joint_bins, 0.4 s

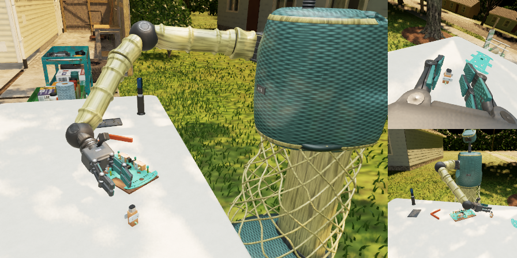R joints 98 11 47 74 22 -59 59, 750 195 116, -44 84 -33, 89 46 -2, 46. Torso joints 632. Base. Camera 777 937 599, -29 -87 -40, -95 31 3

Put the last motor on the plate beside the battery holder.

154 129 115 165 138 184 152 106 128 128 128 128
